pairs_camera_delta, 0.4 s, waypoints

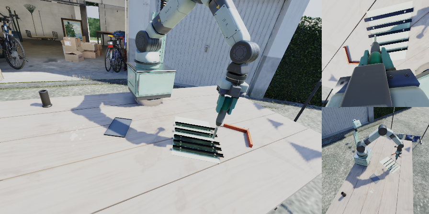R 258 12 596, -12 88 46, -98 -17 7, 34. Camera 451, 11 -88 -47

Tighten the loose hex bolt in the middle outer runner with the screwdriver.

position x=-3 y=+10 z=+1 grip=-34
